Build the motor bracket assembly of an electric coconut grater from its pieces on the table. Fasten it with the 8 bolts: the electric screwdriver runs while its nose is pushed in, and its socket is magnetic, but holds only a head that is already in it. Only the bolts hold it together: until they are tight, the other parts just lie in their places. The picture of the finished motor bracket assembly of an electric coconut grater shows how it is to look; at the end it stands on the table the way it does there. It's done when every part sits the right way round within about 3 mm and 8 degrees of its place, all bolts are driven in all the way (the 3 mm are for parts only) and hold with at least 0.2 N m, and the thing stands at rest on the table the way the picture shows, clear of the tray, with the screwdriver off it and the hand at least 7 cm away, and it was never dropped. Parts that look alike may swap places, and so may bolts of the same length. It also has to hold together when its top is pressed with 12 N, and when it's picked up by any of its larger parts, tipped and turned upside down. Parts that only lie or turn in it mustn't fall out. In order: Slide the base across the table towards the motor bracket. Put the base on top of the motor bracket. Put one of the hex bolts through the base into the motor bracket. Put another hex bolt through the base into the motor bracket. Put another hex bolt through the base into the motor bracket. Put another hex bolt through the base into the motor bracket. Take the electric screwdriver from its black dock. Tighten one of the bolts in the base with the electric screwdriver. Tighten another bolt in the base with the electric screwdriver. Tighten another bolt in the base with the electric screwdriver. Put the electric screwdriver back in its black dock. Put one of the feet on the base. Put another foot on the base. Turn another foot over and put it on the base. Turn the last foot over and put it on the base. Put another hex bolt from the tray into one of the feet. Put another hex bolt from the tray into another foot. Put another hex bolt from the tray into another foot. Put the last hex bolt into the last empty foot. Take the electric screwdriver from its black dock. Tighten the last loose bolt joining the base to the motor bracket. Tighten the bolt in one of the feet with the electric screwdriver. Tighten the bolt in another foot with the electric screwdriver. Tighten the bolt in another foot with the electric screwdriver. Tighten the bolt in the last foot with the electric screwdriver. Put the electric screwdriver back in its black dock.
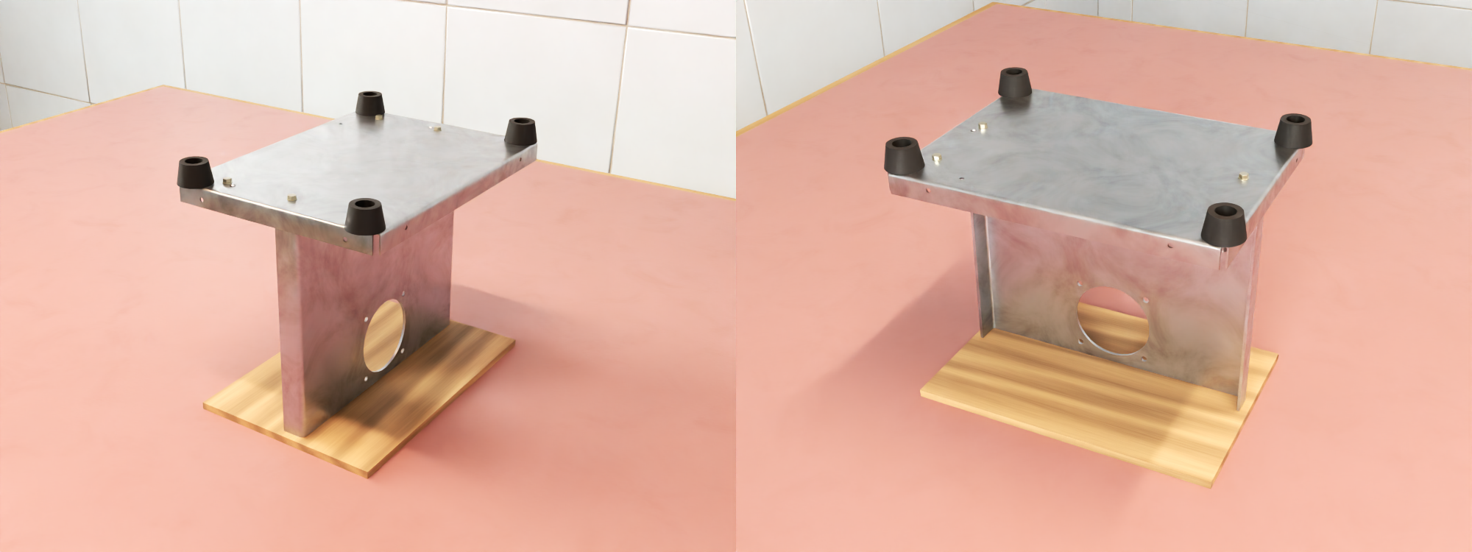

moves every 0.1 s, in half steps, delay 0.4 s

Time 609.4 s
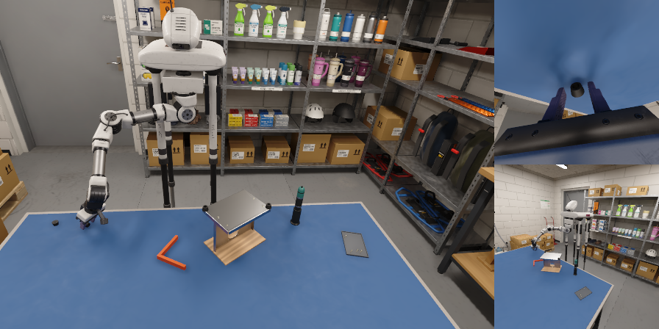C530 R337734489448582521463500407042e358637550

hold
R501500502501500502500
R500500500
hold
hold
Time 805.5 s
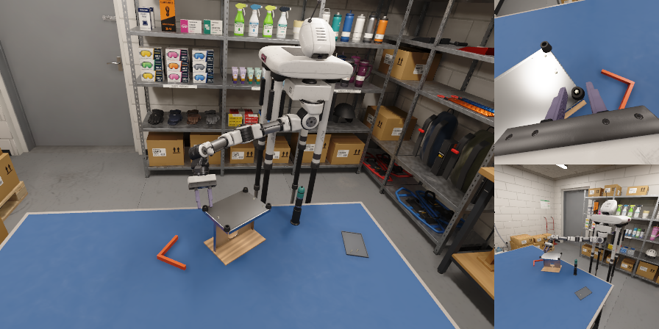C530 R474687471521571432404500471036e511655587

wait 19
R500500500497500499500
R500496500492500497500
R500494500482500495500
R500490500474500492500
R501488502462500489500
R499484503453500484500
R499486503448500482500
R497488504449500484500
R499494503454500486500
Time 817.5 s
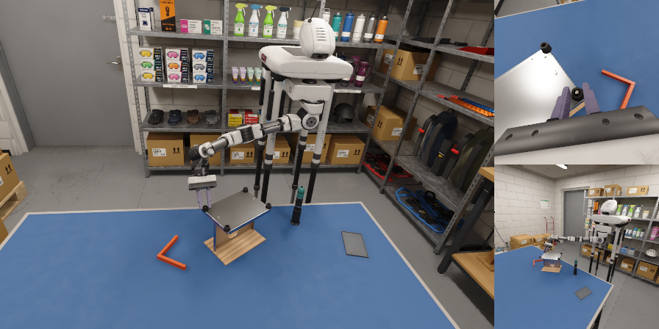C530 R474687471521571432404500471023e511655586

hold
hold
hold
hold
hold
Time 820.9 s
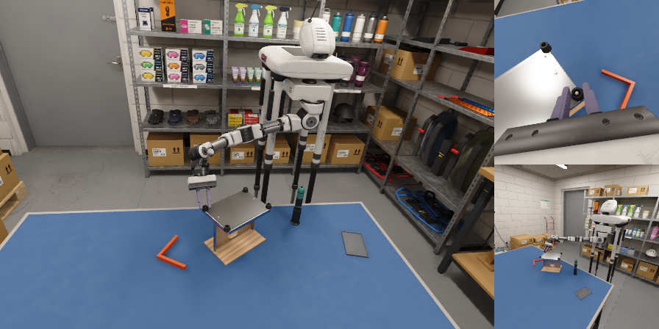C530 R474687471521571432404500471023e511655586

hold
hold
hold
R500500500500500500513
hold
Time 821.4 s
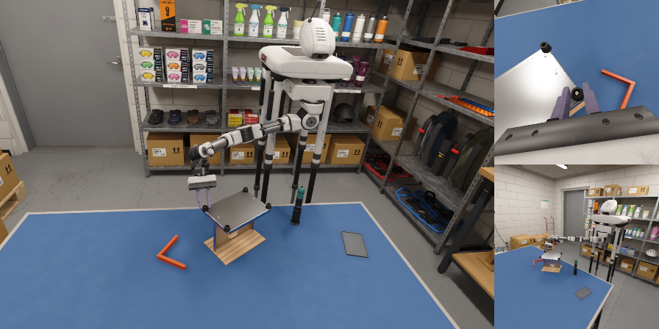C530 R474687471521571432404500471023e511655586

hold
hold
hold
hold
hold
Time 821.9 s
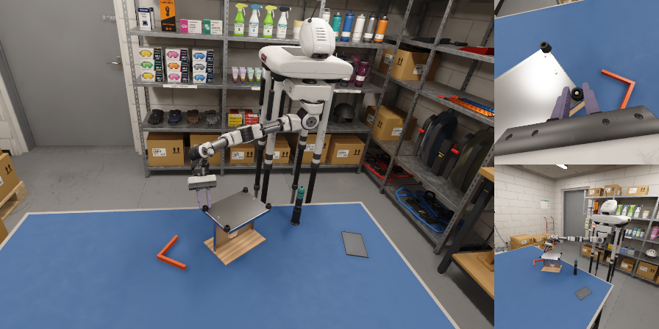C530 R474687471521571432404500471030e511655586

hold
hold
hold
hold
hold
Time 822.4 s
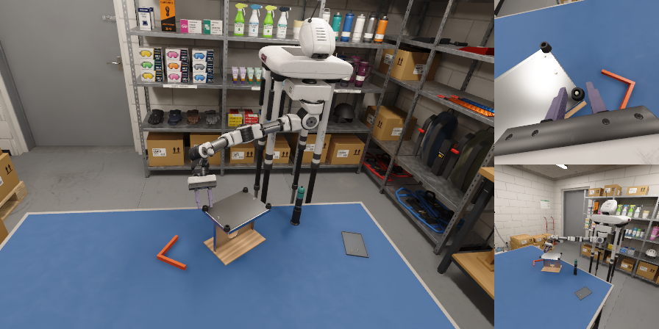C530 R474687471521571432404500471036e511655586

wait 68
R500496500500500500486
R502484499501498502500
R508470498501494506500
R526458499504486514500
R549454501506476522500
R579460503508468527500
R601472504509464529500
R618486502509464529500
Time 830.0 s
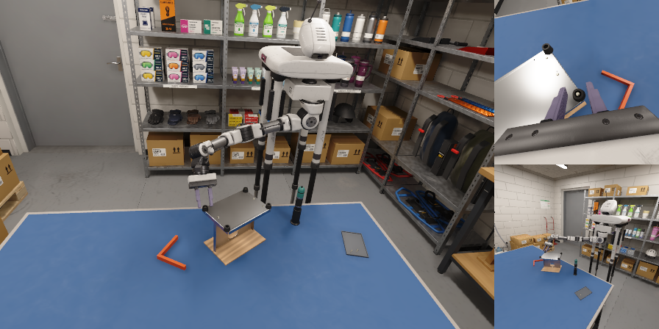C530 R475683471521572433405498469034e510652587

R623498500510466526500
R624510495508468523500
R621516494509468520500
R617522496508468518500
R618522498508466518500
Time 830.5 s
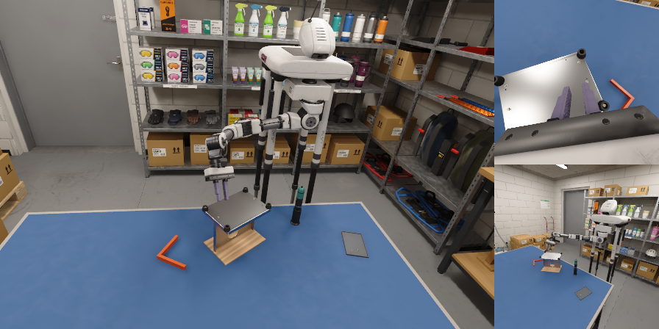C530 R498676471519581444420480443022e508646590

R620524502508468516500
R623522503508468516500
R618526502508468516500
R617530501509468515500
R615534501509468514500
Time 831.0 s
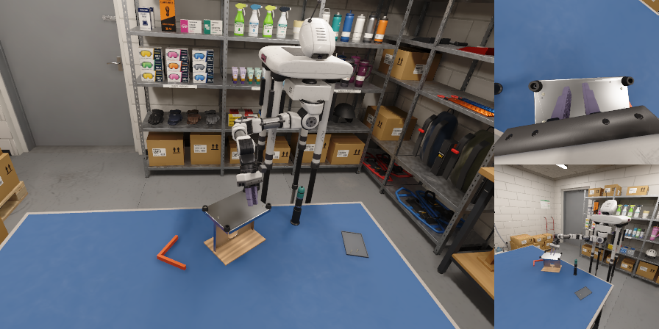C530 R528680470518588456443473422022e509644584

R616536503508468512500e526502442
R617534505508468512500
R619530504510468511500
R617530505510468511500
R613534505509466509500
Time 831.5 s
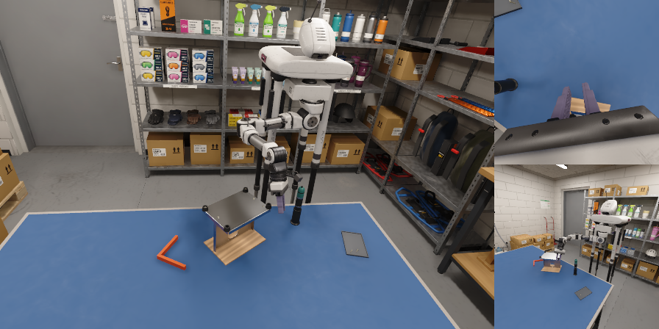C530 R558688471517593467471473408022e514642572

R613538505509466509500
R612542503509466509500
R611544501509466509500e565516430
R606546501508466507500
R605546502510466507500
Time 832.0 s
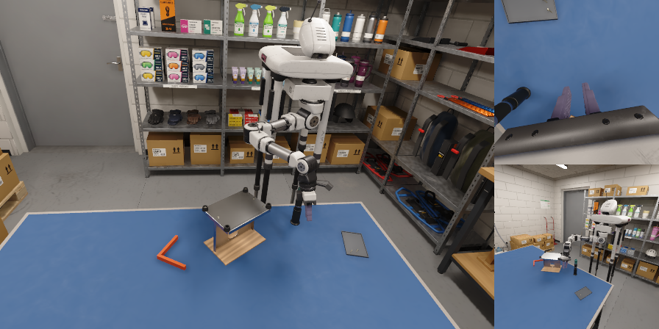C530 R587696472516596479500478402022e524641555

R604550505509464505500
R603554507509464505500
R599558509509464505500
R596564508511462504500
R590570504512460501500
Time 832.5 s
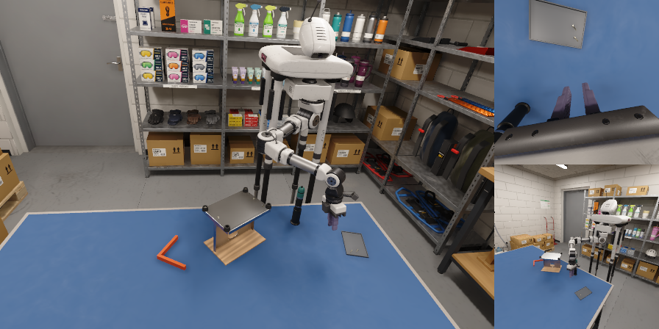C530 R614707472513599491530487406022e542645538

R578572501512462501500
R559564499509466500500
R538548500506476499500
R517530499502486499500
R506514499500494500500
